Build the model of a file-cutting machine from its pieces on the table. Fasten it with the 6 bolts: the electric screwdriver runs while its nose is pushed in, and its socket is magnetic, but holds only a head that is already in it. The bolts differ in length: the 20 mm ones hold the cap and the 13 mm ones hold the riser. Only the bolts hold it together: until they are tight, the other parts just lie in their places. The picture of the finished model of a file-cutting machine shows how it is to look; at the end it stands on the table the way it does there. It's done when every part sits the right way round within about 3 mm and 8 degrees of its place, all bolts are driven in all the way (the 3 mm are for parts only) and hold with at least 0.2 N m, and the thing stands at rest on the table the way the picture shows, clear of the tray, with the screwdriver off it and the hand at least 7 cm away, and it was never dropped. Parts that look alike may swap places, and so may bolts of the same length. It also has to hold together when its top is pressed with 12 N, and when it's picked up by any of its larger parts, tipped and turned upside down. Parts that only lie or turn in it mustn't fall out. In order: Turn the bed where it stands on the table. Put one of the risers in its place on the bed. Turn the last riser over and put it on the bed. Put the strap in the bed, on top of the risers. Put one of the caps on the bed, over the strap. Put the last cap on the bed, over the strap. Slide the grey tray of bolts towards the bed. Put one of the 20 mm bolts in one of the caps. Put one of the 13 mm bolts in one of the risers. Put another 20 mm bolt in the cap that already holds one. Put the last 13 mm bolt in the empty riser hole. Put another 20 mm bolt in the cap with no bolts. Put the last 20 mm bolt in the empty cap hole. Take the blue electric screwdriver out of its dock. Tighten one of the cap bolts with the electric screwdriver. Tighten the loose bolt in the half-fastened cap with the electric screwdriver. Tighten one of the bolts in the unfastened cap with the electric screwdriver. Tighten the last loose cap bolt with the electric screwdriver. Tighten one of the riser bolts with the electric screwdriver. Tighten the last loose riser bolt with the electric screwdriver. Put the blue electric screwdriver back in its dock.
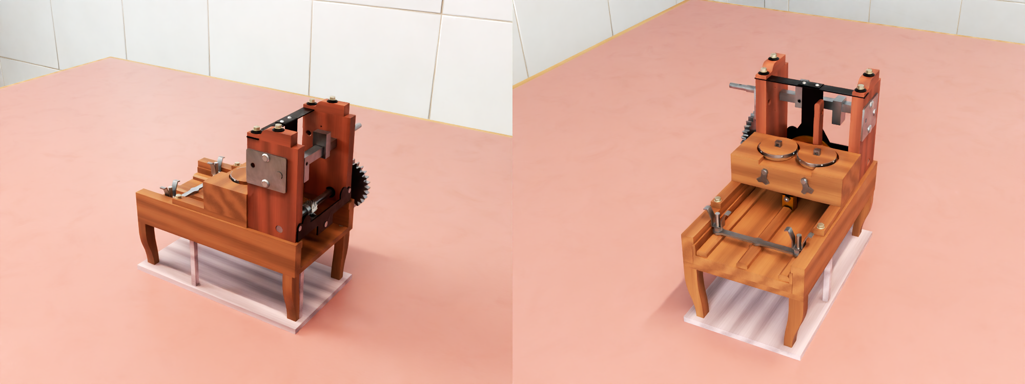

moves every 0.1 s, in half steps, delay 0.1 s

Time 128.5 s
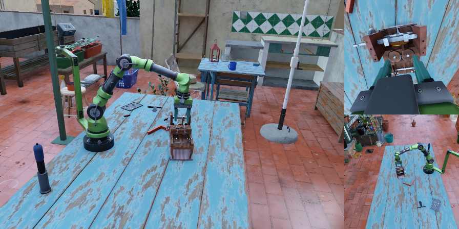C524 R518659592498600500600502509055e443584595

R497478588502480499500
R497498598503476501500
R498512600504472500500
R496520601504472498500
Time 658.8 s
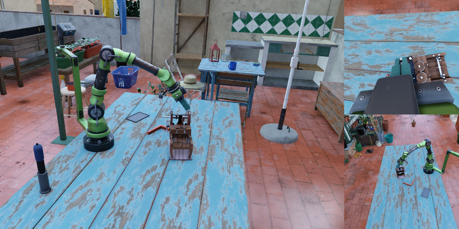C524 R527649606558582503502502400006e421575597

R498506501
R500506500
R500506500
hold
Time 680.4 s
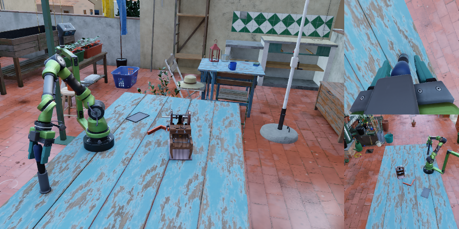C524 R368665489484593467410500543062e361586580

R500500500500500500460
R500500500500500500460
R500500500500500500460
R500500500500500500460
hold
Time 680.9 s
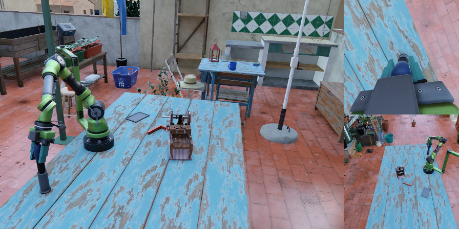C524 R368665489484593467410500543039e361586580

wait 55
R500494500
R500476500
R500452500
R500428500e509490518
R499412498
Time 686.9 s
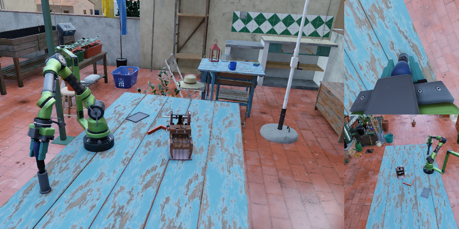C524 R368660489484593467410500543039e362585581

R502404499
R517408504500498500500
R552428511503492501500
R582448516504486500500
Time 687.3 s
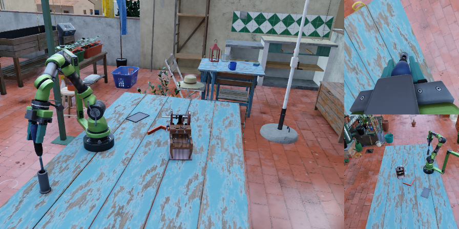C524 R369640489485593467410500543039e367582585

R596460517504480500500
R598468518507476501500e522492495
R598472522509472501500
R599474524506470500500
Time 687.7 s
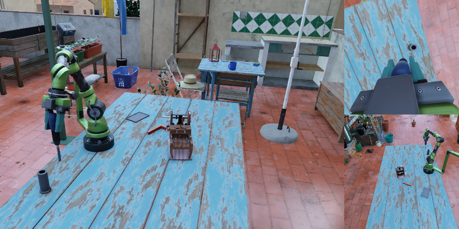C524 R389630493488594469404498529039e374578585

R599476520506470500500
R598476518506470500500
R598476518506468500500
R597476520506468498500e527496480
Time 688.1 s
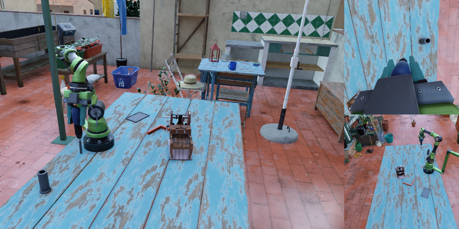C524 R411625497495596472400497506039e380577583

R598480527504470498500
R595482532504470498500
R598482537504470498500
R597482542503470497500e528496490
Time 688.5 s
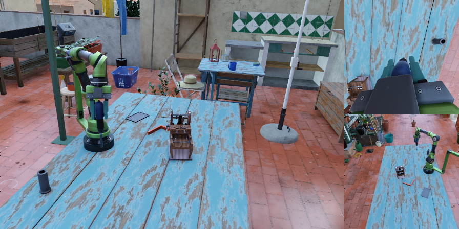C524 R433621503502597476402498482039e387575580

R594482550503468497500
R588480557503468497500
R585482560501470497500
R582484563501470497500e522498500
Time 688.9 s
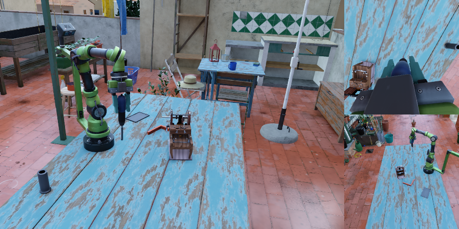C524 R454617514510597479409500459039e393574579

R577484570500468496500
R571486577500468496500
R563486580498470496500
R560486583498470496500
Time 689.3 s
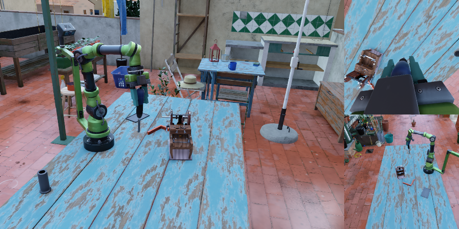C524 R472614529517597483422502438039e397574580

R553488586500468496500
R548488590498468496500
R545490592498470494500
R543494593498470494500e502500495
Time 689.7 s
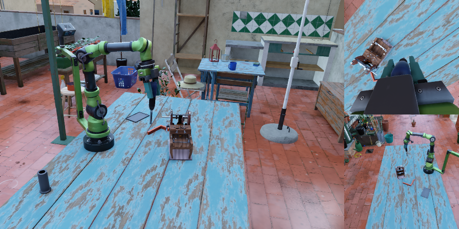C524 R484611549523596486439503421039e399574581

R539494594498470494500
R540492596495470493500
R538492597495470493500
R536492598496470495500
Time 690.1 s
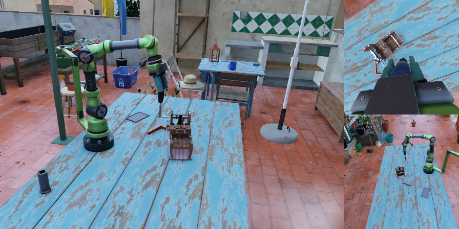C524 R494610570530595489459503409039e401573582

R538494597496474495500
R538496597496480495500
R533496590496486495500
R527496575498492496500
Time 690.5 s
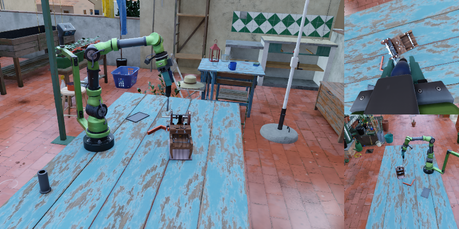C524 R502609592535593492477501403039e406573589

R519502551
R510506528500498500500
hold
R501500502
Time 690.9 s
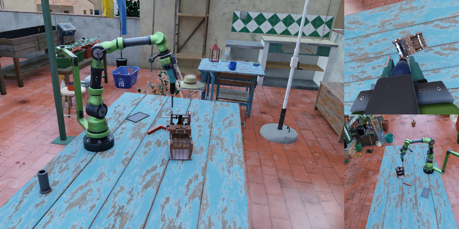C524 R506609604537593493481500402039e410573596

hold
hold
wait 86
R500500500
R500504500
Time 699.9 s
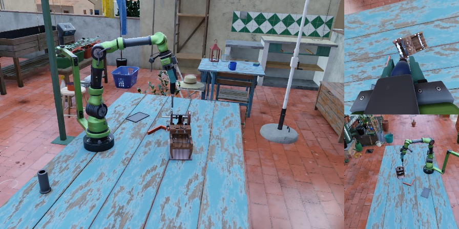C524 R507610604537593493482500402039e410573596

R500508500501500502500
R500510500
R500510500
R498506501
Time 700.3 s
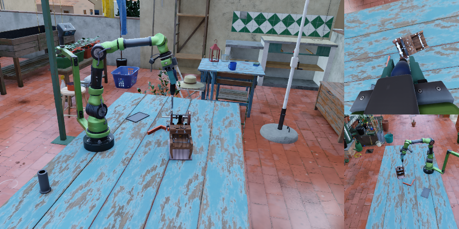C524 R507612604536593493482500402039e410573596

R498504501
hold
R500502500
hold
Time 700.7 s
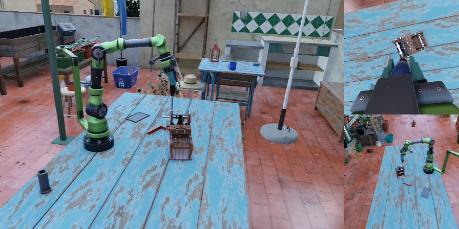C524 R507613604536593493482500402039e410573596

hold
R500504500
hold
R501506502
R501508502
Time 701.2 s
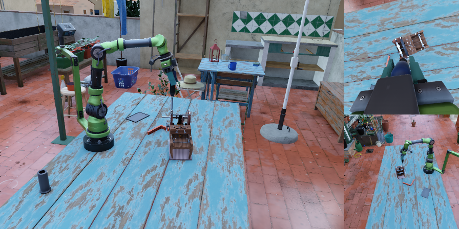C524 R507613604536593493482500402039e410573596

R500508500
R500508500
hold
hold
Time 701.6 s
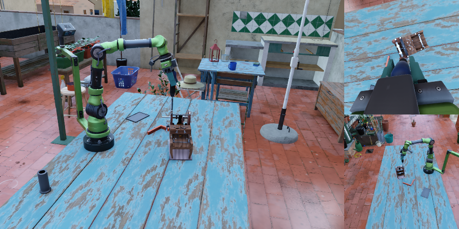C524 R507614604536593493482500402039e410573596

hold
hold
hold
hold
